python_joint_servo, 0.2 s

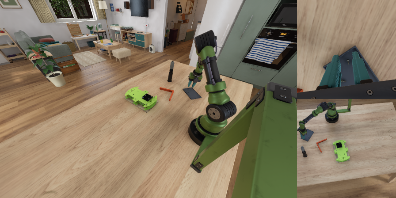R joints 21 39 -45 108 37 47 132, 261 -369 42, 15 -14 -98, -85 -53 -6, 26. Camera 37 439 553, 50 -54 -67, -73 -68 0
arm.servo_j([0.361, 0.688, -0.793, 1.881, 0.641, 0.827, 2.304])
arm.gripper.move(0.026)

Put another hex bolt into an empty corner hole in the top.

arm.servo_j([0.362, 0.692, -0.792, 1.877, 0.638, 0.832, 2.305])
arm.gripper.move(0.012)
